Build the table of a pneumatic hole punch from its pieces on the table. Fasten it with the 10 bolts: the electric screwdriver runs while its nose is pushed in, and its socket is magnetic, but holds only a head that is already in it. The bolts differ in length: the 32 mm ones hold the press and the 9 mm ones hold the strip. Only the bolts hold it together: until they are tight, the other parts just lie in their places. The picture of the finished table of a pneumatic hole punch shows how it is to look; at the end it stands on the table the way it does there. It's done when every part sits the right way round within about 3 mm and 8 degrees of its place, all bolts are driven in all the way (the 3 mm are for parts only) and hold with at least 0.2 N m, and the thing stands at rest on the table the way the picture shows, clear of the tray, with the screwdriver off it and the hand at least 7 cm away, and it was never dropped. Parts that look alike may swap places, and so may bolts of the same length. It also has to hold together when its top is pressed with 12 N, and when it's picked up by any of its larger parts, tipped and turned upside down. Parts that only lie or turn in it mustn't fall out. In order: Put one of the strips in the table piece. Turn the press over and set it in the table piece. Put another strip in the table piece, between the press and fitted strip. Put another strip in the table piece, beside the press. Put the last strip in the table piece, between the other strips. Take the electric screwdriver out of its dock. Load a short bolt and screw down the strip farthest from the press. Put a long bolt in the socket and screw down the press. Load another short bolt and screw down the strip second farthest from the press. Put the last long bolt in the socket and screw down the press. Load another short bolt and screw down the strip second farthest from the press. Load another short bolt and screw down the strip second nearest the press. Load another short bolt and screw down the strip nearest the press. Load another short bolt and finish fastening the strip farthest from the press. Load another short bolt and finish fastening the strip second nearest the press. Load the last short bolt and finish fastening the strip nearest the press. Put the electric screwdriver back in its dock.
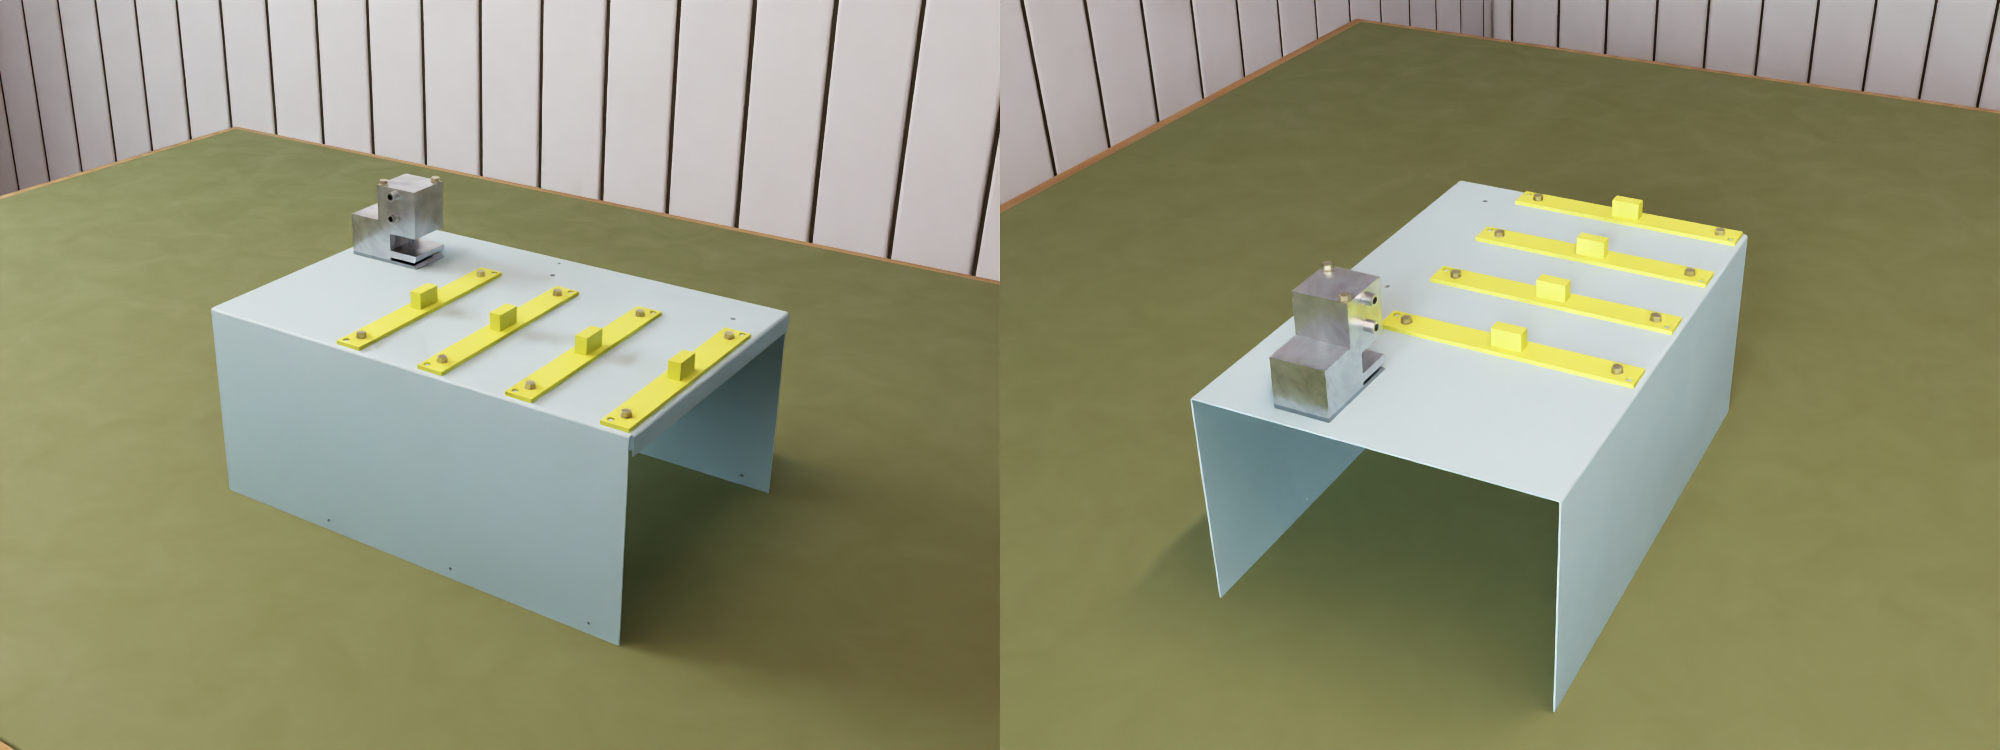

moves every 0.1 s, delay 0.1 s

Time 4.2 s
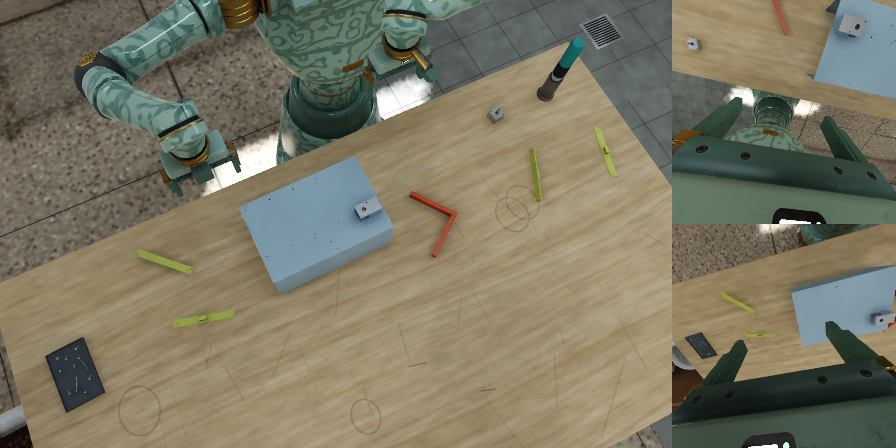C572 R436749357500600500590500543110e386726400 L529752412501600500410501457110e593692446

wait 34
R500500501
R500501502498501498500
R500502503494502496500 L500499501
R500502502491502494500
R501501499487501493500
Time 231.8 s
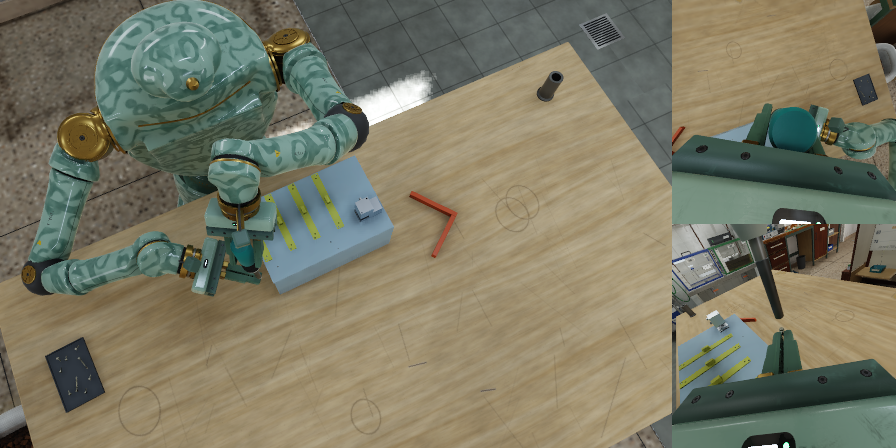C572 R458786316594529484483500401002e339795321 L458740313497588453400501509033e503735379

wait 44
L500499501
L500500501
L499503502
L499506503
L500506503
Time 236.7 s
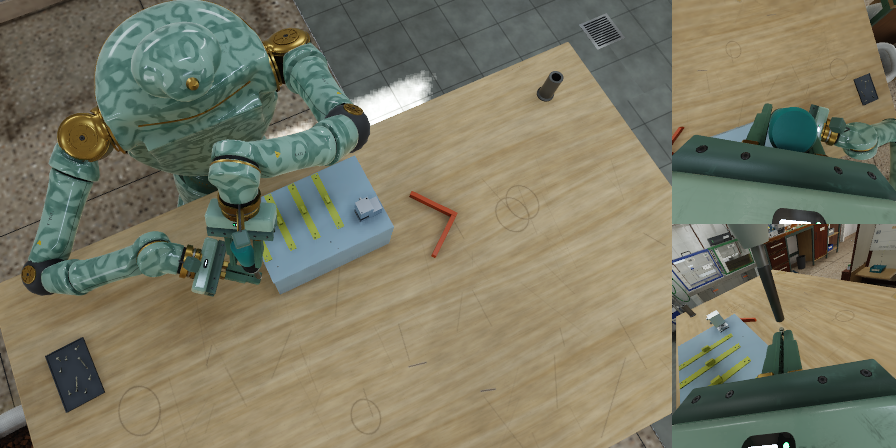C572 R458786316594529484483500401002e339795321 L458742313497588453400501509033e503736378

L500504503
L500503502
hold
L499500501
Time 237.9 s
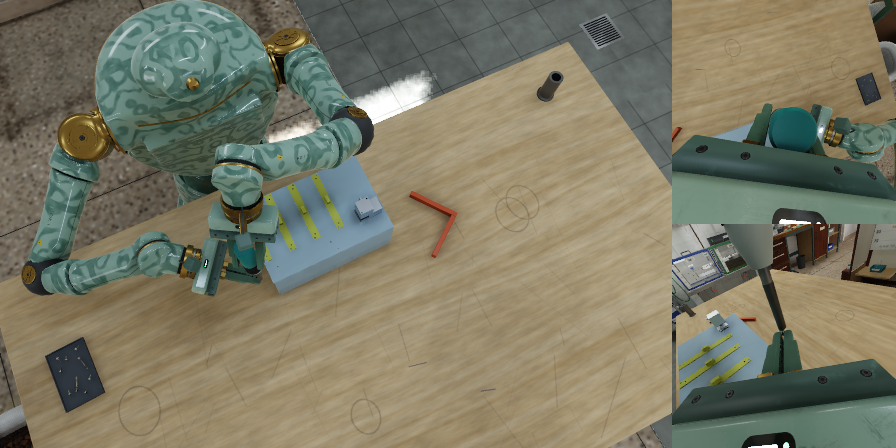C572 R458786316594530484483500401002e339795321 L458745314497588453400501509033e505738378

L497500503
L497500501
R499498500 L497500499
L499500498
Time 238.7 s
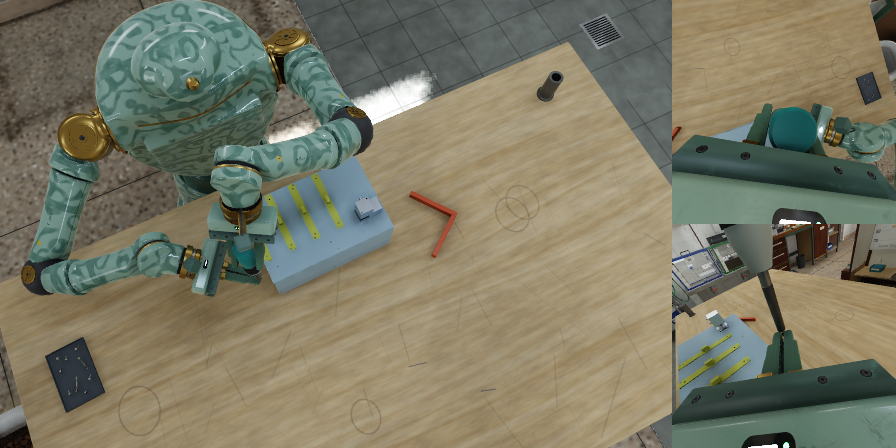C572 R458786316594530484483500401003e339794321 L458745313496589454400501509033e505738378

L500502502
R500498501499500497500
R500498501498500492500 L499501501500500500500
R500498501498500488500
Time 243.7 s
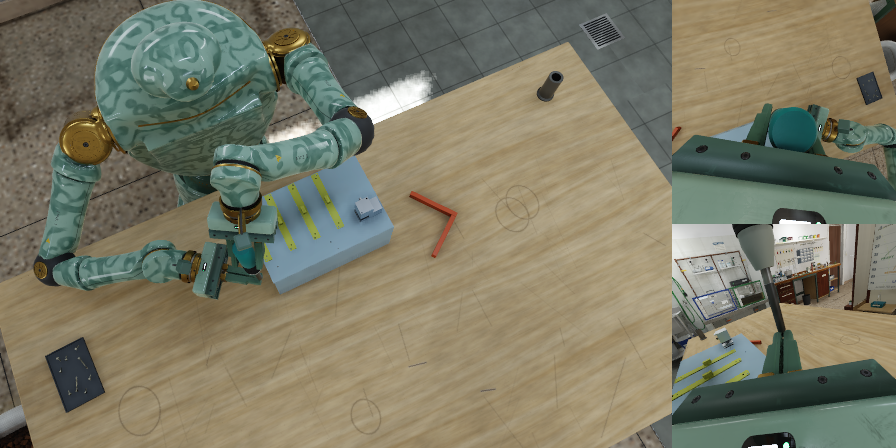C572 R459786316599501483483500401004e337809329 L458746314497588453400501509033e505738378

hold
R498499501
R495499502
R490500501501500501500
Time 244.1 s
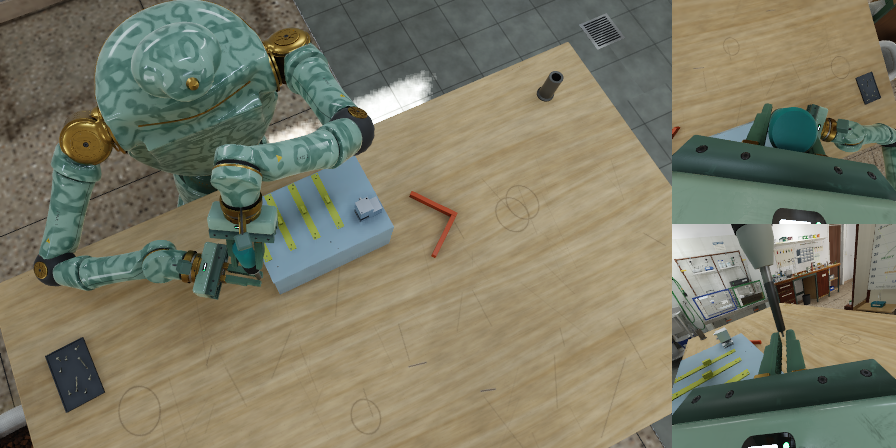C572 R459786316599502483483500401008e337809329 L458746314496588453400500509033e506738378

R483503499503500503500
R474508494507501506500
R466512488510501509500
R460516484513501512505 L499498502
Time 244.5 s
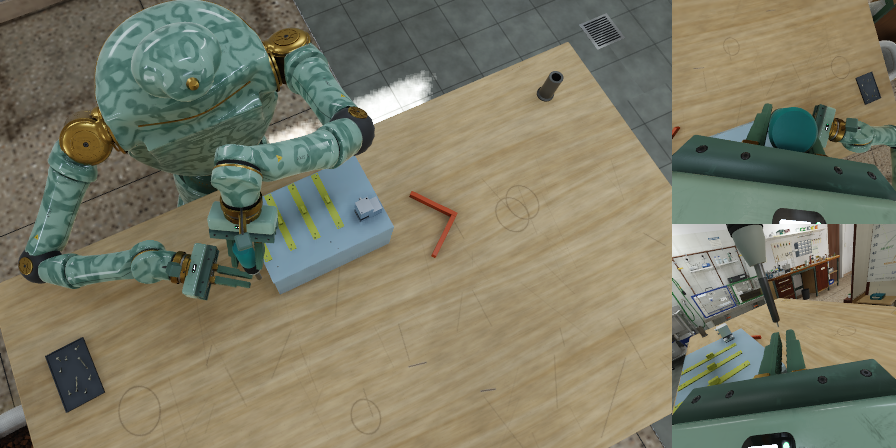C572 R449789314598509483482506402008e324799330 L458746314496588453400500509033e506738378

R457521481515503515500 L500497503
R456523479516504516500 L500499507
R456522478516504516497 L500506514
R456520478516505516500 L501514521
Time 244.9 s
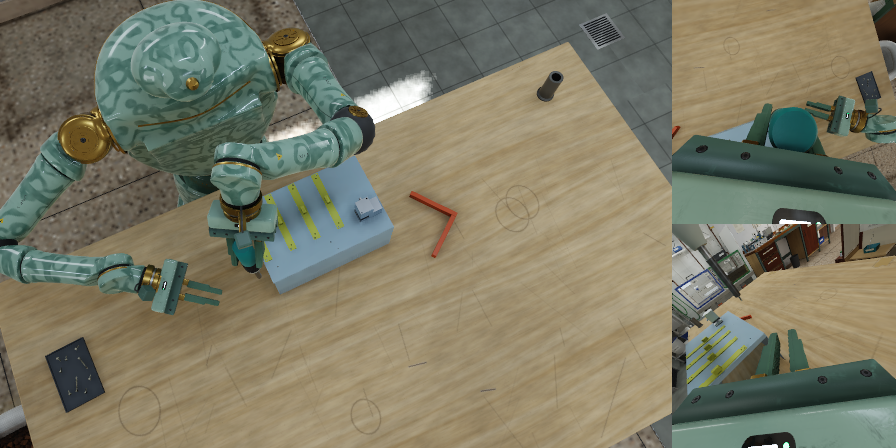C572 R431798305593534483474524406013e309781335 L458746316496588453400500509033e508738379

R456519480516506516500 L501521527
R456519480515507517500 L501524530
R456519479515508517500 L500524530
R456518478514509517500 L500523525
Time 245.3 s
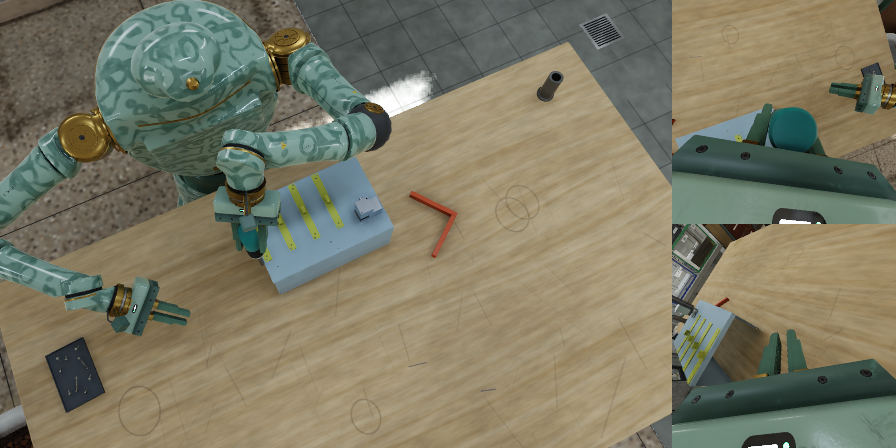C572 R411806296580558485458537417010e304776340 L458756327496588453400501509033e517742384

R454517477514509517504 L500520517e510511503
R454517478513510518500 L500515510500499500500
R455518480512511518497 L500510504
R455517482511512518500 L500504502
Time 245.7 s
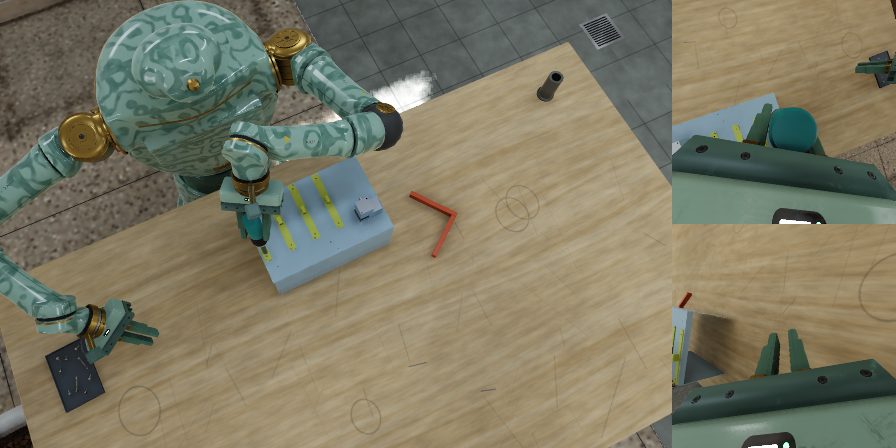C572 R392814287562578489438540432014e304775340 L458764333497588453400500508033e521746385

R455517482510512518500
R455518480509512518500
R454518479509513519500
R453518479508514519500e510499490
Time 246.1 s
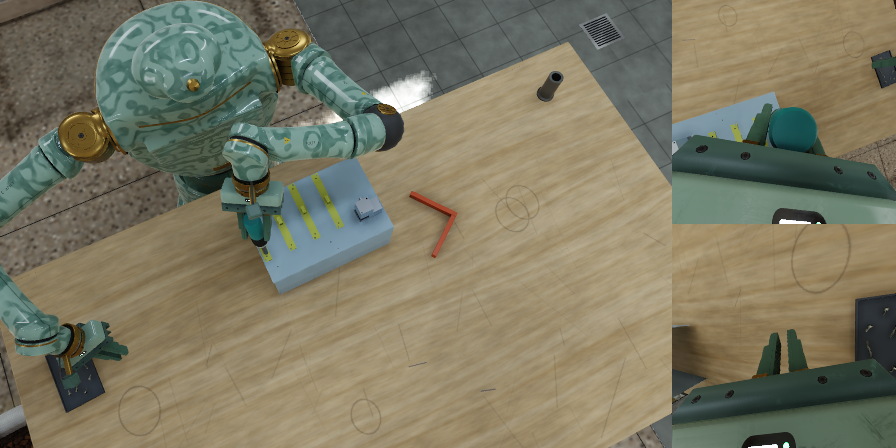C572 R372821278539592493418531451011e306775337 L458765333497588453400500508033e521747385

R452518479506514519500
R453517480505513518500
R459519483504512517500
R469519486503510514500 L500499500
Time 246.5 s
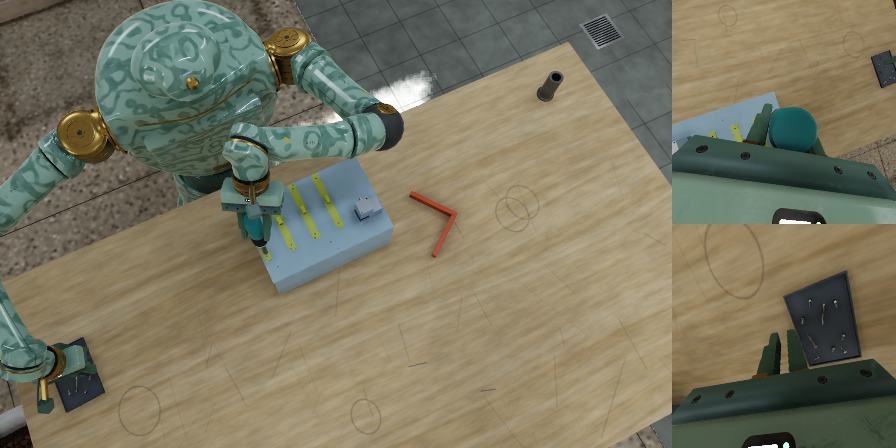C572 R354828271516599497406515469011e309775334 L458765333497588453400500508033e521747385

R478518490502507510500
R488515493501504506500
R495511496
R500507499
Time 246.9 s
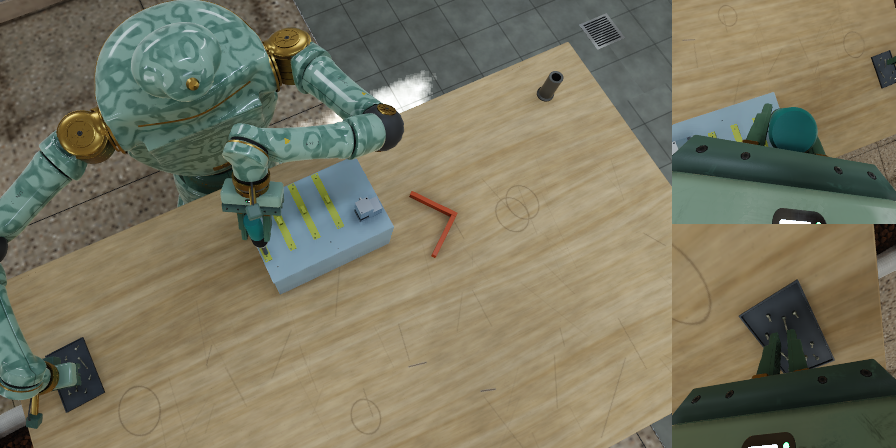C572 R344836266501600501402502480011e314778331 L458765333497588453400500508033e521747385

R500503500499500501500
hold
hold
hold
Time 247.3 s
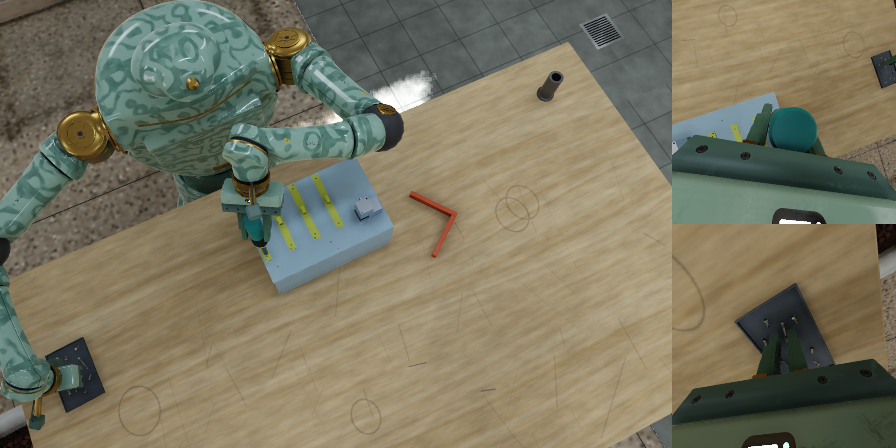C572 R344837266500600500402500480011e314778331 L458765333497588453400500508033e521747385

hold
R500499501
hold
hold
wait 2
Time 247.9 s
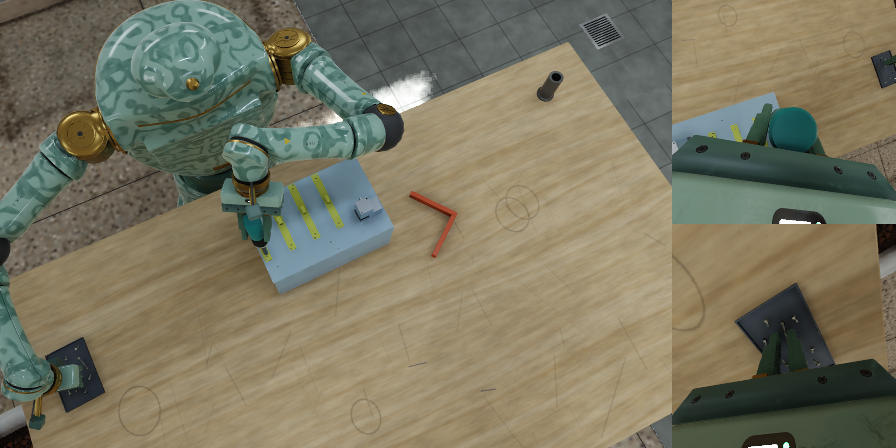C572 R344837266500600500402500480011e314778331 L458765333497588453400500508033e521747385

hold
hold
hold
hold
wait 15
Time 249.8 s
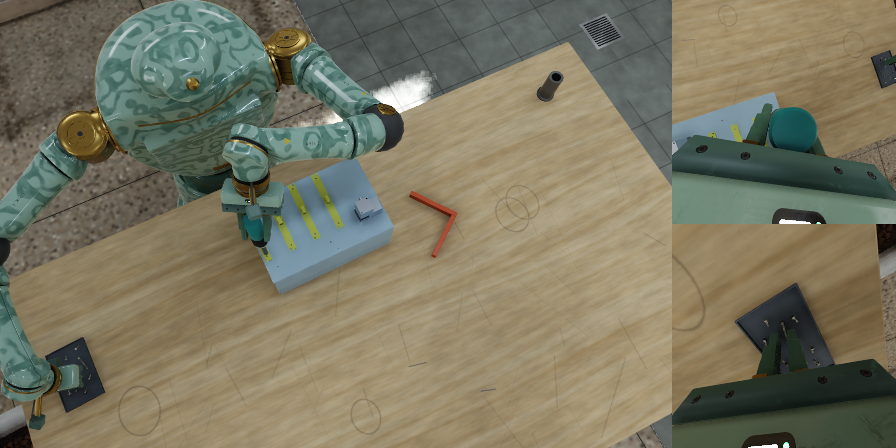C572 R344837266500600500402500480011e314778331 L458765333497588453400500508033e521747385

hold
hold
hold
hold
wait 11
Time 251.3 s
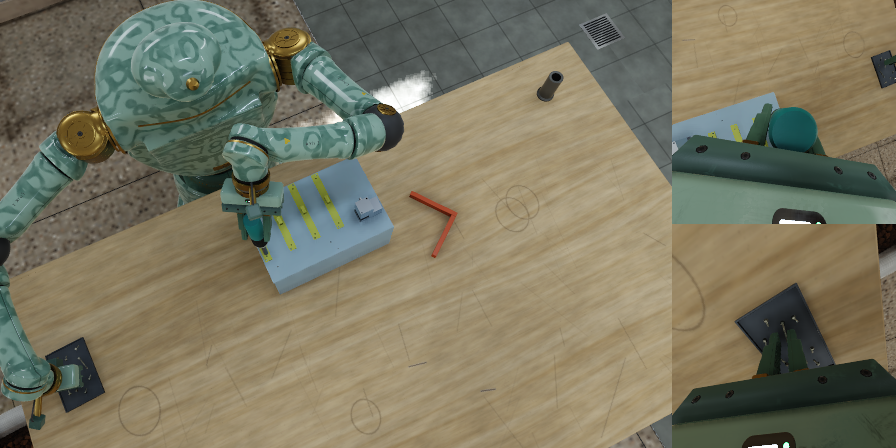C572 R344837266500600500402500480011e314778331 L458765333497588453400500508033e521747385

hold
hold
hold
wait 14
R500499501500500500503
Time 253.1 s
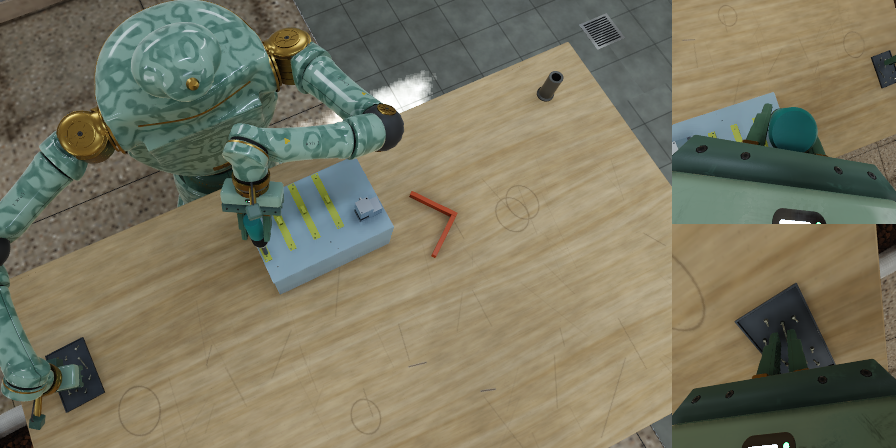C572 R344837266500600500402500480011e314778331 L458765333497588453400500508033e521747385

R500500500 L500499501
R500501499500501500495 L500500501
R499503498 L500502500
R499504498 L500503500
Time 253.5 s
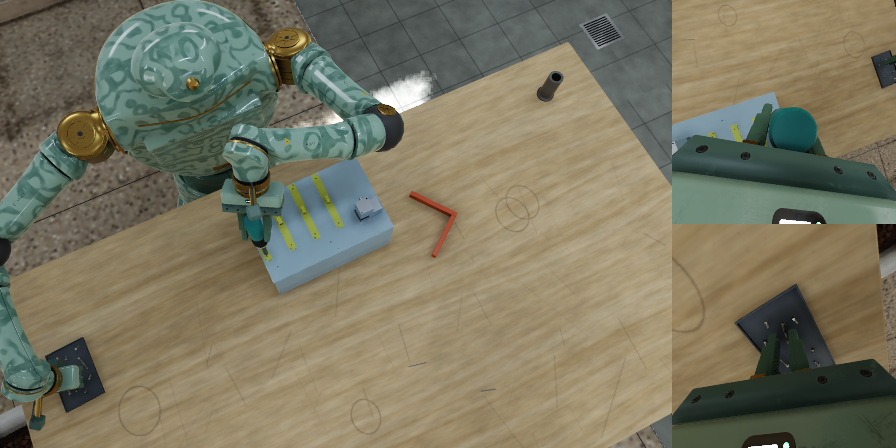C572 R344838265500600500402500481008e314779331 L458766333497588453400500508033e521747385

R500504499 L500503501
R500503500 L500502502
R499502501 L499502502
R499502501 L499501501
